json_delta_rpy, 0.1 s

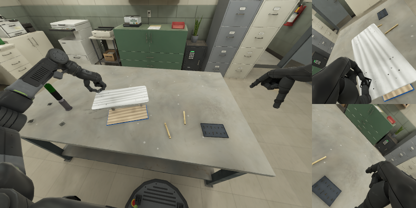R 472 -360 1091, 0 0 -100, 97 26 0, 71, tips 15 -12 123, 15 105 124, 6 43 74, -10 40 66, -21 39 60. L 524 418 977, 0 0 -100, -42 91 0, 5, tips 18 -32 106, 18 -60 108, 7 -45 63, -11 -43 56, -22 -42 51. Base. Head 9 43. Camera 101 12 1366, 68 11 -72, 15 -99 -1

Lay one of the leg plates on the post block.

{"left": {"position": {"x": 0.3, "y": -0.5, "z": -5.1}, "grip": 0.00}}
